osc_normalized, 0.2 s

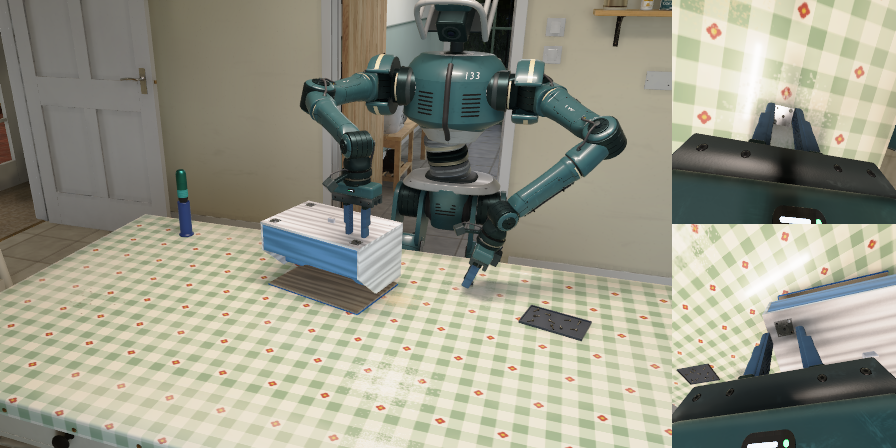R 581 -126 216, 0 1 -100, -27 -96 -1, 34. L 386 123 32, -5 -35 -93, -100 1 5, 25. Base. Camera 1869 270 757, -88 -31 -36, -33 94 0

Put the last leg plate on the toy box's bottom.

[-0.030, 0.032, 0.131, 0.137, 0.025, 0.107, 0.33, 0.017, -0.035, 0.186, -0.131, -0.040, -0.032, 0.63, 0.000, 0.000, 0.000]
